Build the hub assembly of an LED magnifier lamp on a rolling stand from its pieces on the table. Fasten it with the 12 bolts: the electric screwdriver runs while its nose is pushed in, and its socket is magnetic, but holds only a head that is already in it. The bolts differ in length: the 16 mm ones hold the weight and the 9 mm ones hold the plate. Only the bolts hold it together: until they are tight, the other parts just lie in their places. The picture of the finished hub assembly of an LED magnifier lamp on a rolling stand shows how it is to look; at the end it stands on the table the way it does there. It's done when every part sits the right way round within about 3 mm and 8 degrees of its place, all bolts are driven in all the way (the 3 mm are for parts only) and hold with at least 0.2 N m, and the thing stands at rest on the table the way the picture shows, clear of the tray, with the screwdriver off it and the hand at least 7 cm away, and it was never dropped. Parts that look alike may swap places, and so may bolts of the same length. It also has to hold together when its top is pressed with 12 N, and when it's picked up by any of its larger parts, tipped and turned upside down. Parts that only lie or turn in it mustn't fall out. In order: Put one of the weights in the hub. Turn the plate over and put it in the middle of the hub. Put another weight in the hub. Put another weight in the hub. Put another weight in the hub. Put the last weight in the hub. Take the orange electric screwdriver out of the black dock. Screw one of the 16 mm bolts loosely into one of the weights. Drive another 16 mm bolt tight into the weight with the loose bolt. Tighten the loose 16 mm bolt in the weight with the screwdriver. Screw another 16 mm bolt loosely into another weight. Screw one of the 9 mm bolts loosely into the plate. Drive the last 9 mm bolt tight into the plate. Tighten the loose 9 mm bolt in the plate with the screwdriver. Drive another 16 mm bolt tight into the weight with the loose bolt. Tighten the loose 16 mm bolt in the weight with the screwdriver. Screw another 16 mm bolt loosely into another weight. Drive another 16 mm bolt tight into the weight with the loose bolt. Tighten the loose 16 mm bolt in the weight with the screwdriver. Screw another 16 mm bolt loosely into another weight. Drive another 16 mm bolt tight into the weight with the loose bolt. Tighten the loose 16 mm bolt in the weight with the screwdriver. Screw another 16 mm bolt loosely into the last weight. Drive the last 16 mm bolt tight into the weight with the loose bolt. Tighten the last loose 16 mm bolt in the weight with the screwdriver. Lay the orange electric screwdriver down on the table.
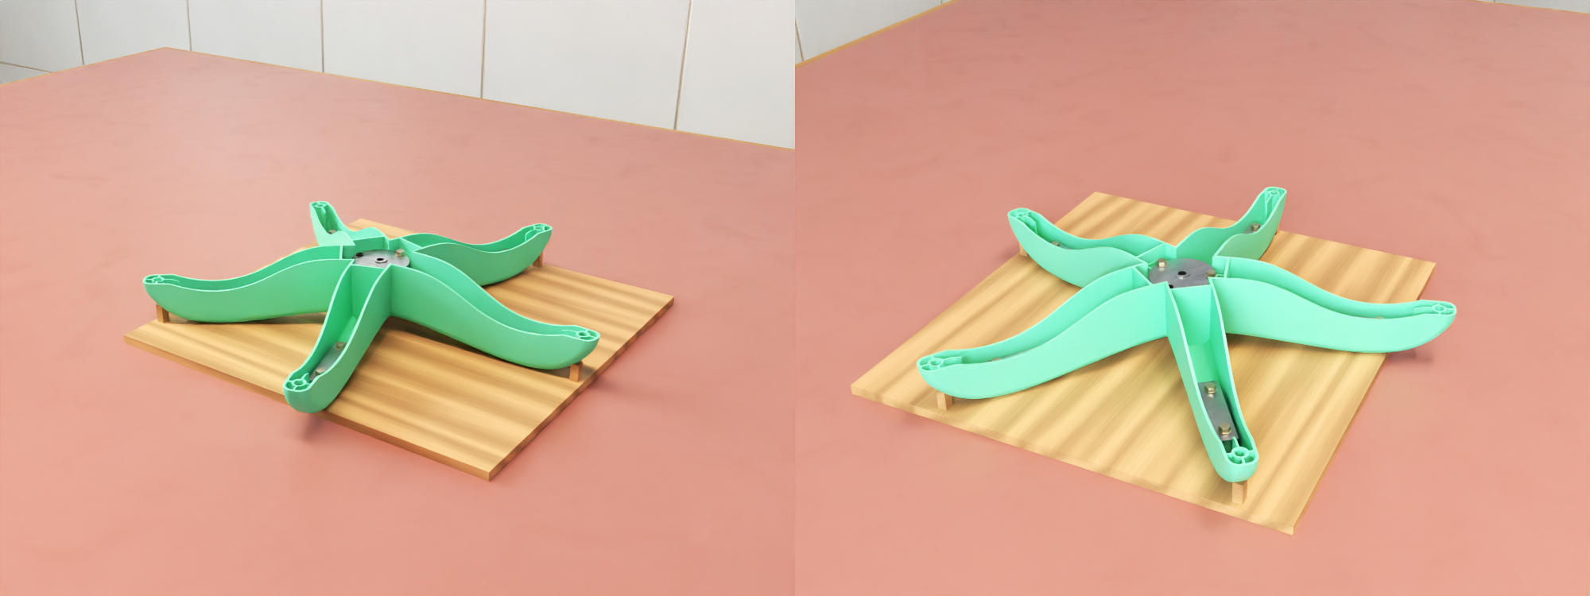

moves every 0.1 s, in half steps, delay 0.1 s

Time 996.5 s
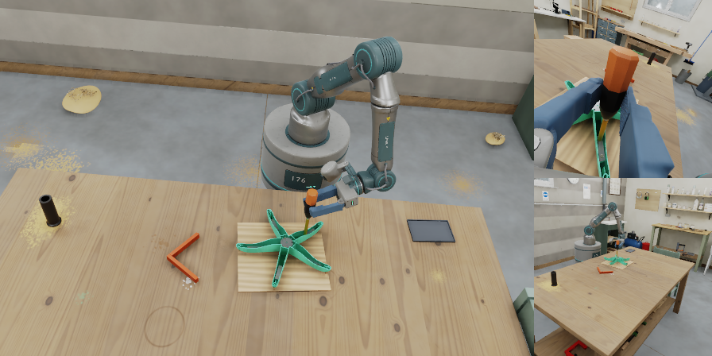C545 R546777506407524471470500596031e588673556

hold
R497498503498500501500
R506496508494500506500
R514496515487500515500
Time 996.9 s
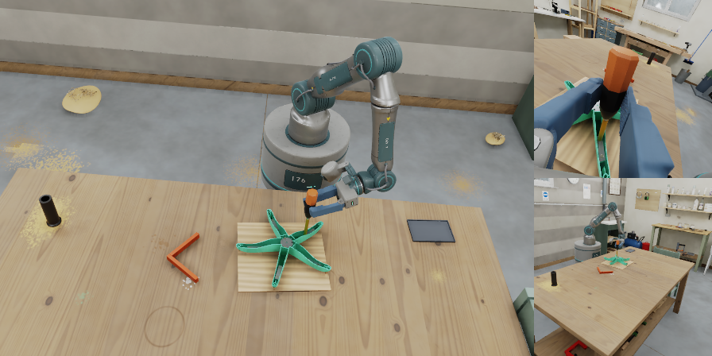C545 R546777506407524471471500596031e588673556

R521500521481500522500
R524502525479500524500
R525504524478502524500
R524506524480502523500
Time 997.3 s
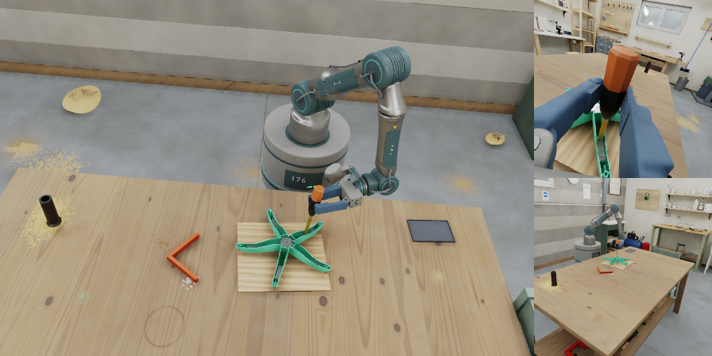C545 R549777510406511469470506595031e597680553

R520504520482500520500
R516504516484500516500
R509500509491500509500
R501496504
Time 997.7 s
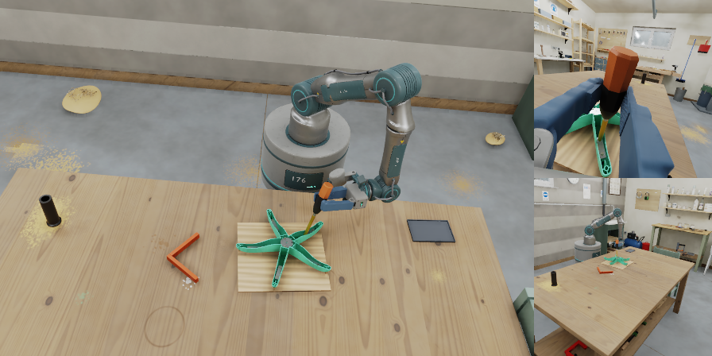C545 R555778515405491469468514594031e605691549

R498486502
R499478504
R503470506
R503470506
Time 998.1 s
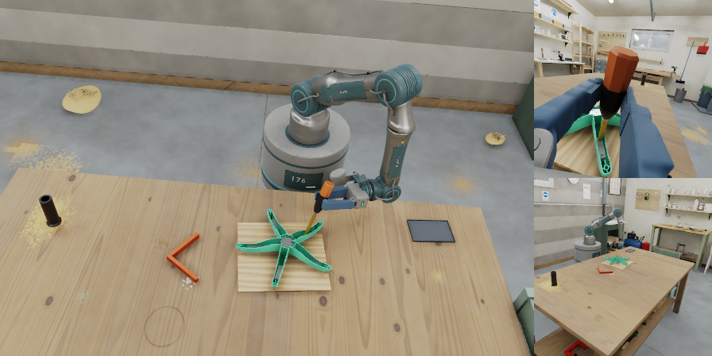C545 R556776515405490469468515594031e606690550

R500480502
R498490502498502502500
hold
hold
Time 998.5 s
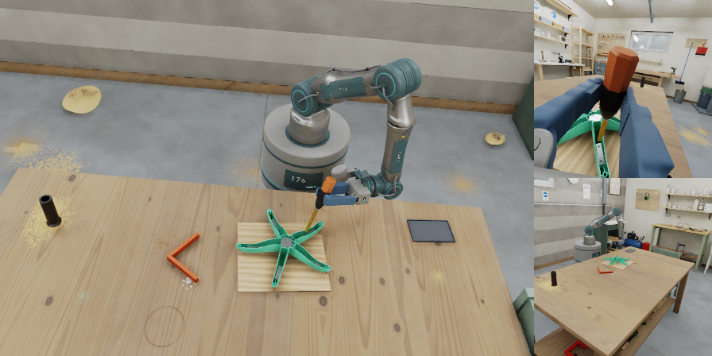C545 R556773515405489470468515594031e605687552

hold
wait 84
R499494502500500498500
R500484500497500495500
R501476498494504491500
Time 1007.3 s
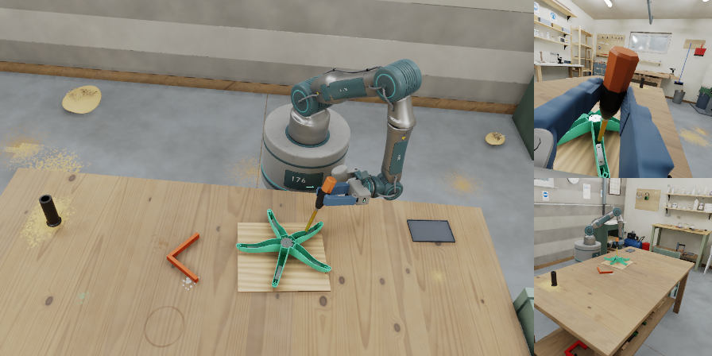C545 R556773515405489470469515594031e605687552

R505472495492508484500
R508476491488510479500
R511482488485510473500
R512488485485512471500
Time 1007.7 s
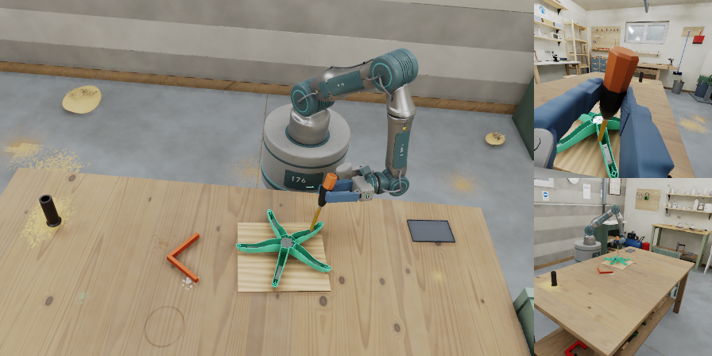C545 R558768514403497475475523594031e601680556

R515492483485512467500
R516496482484514468500
R520498482485514467500
R521500480486512467500
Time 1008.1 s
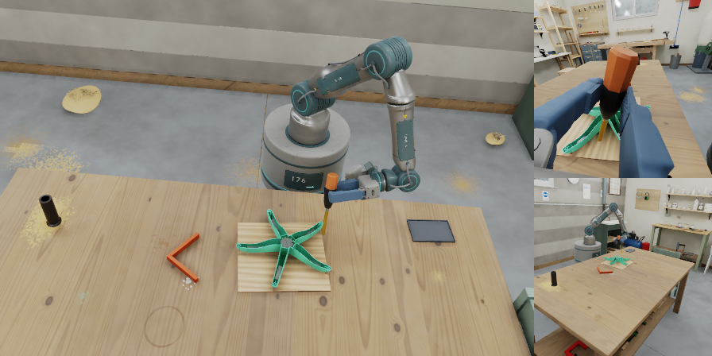C545 R561767510403517483491537592031e595674560

R524502481487512466500
R525504479486512466500
R528508477488512466500
R528510477489512465500
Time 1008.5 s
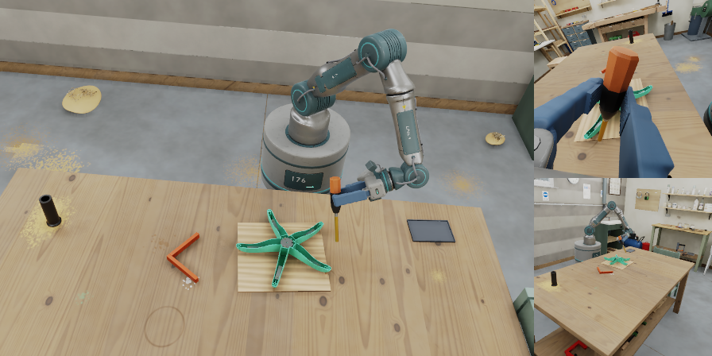C545 R566768506408538490509546588031e591670562

R530512475488512465500
R533512473488512465500
R538514471489512467500
R540518469490512466500
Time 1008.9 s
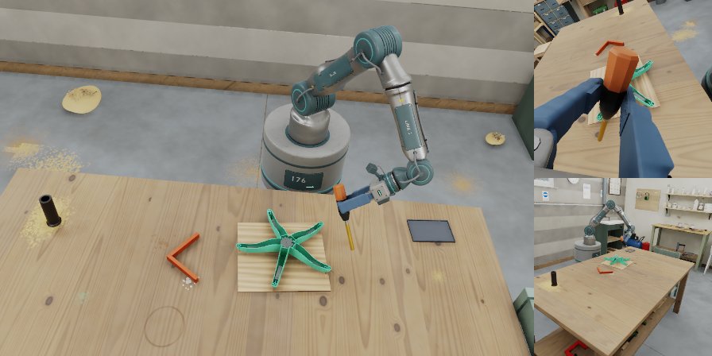C545 R573771500419559494529548583031e588668563

R540522466490512463500
R540524467489512464500
R544524466490512465500
R549526466489512466500
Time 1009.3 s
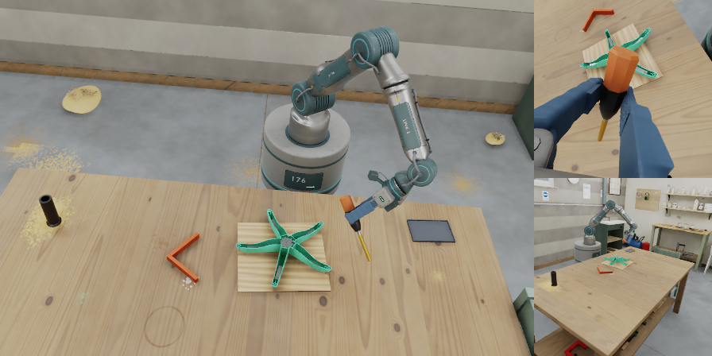C545 R581776493436577496548544576031e585668561

R552528462490512465500
R551530461489512465500
R554534459489512465500
R559538458489514464500
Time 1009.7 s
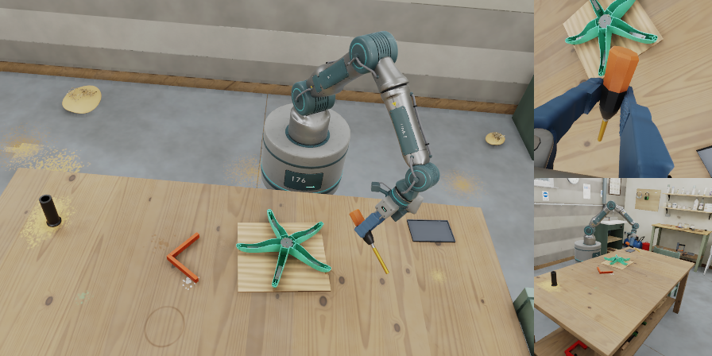C545 R592783485456590496564535569031e584670558

R564542457490514463500
R566546456490514465500
R569550455490514466500
R572554454489516467500
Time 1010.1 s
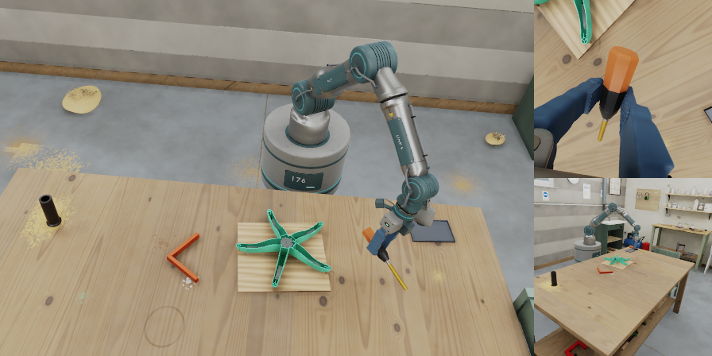C545 R605792476479597493578521560031e585675552

R566554456490514468500
R557550463492512474500
R545544470494510481500
R533540478494508484500
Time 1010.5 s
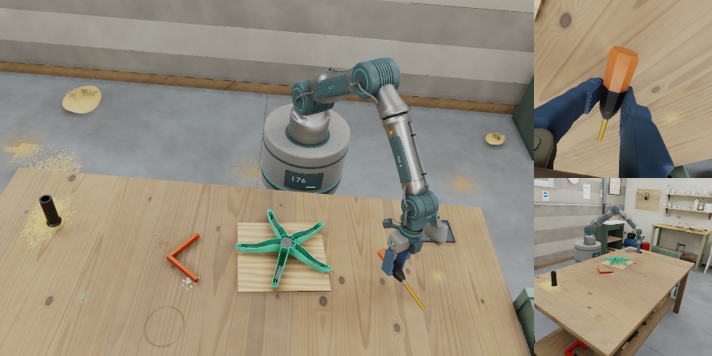C545 R619804466499599488586507550031e587684545

R523534485495506488500
R514528492498504492500
R507526495
R503524499498502499500
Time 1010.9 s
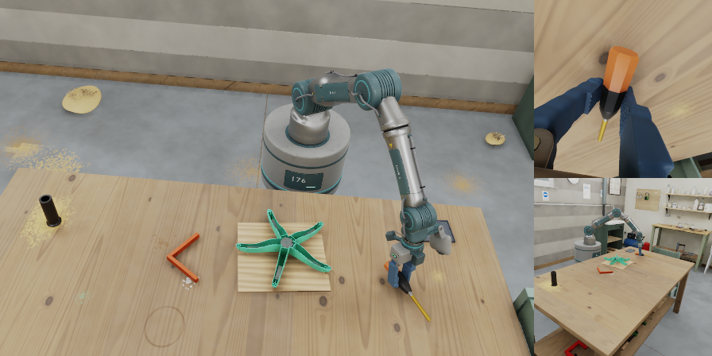C545 R625812462506599486589501546031e589689540

hold
R498502504498500499500
hold
hold
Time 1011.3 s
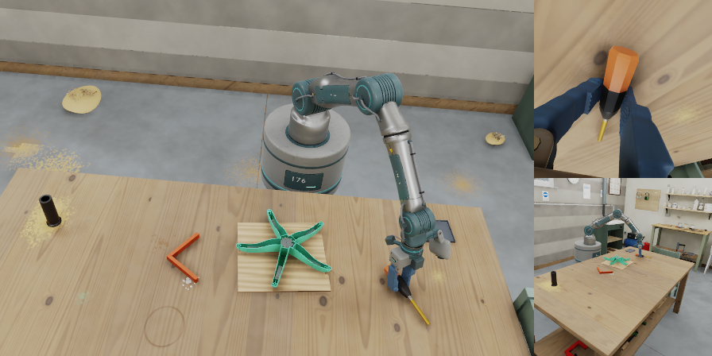C545 R625816462507599485589501545031e590691539

R499494502
hold
R497494501
hold
R498498499
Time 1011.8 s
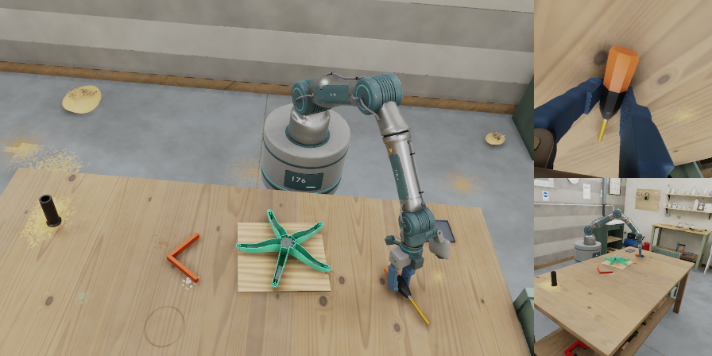C545 R625816462507599485589500545031e590691539

hold
R497500501
hold
R496498503
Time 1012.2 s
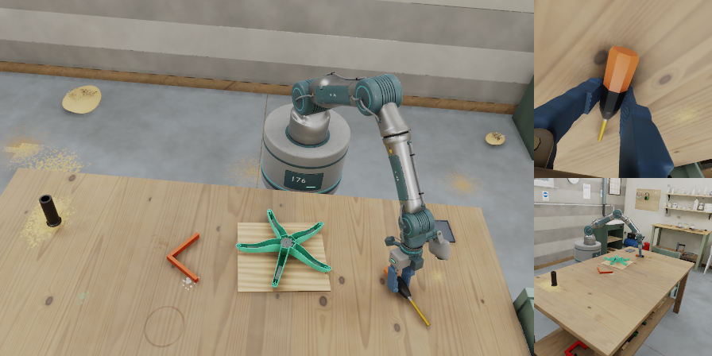C545 R625817461507599485589500545031e590692539

R499498502
hold
R499498502
R498498504
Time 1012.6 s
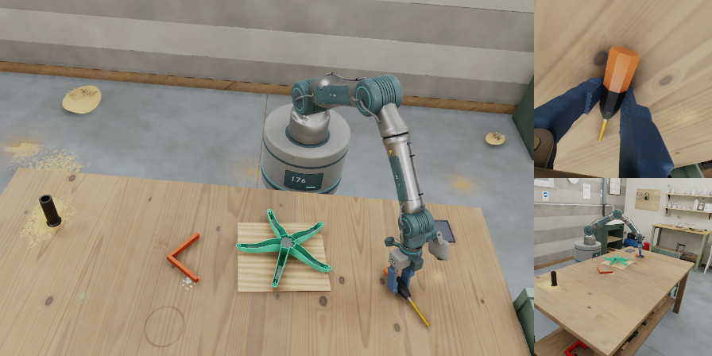C545 R625817461507599485589500545031e590692538

R496500503
hold
R499498502
R499496502
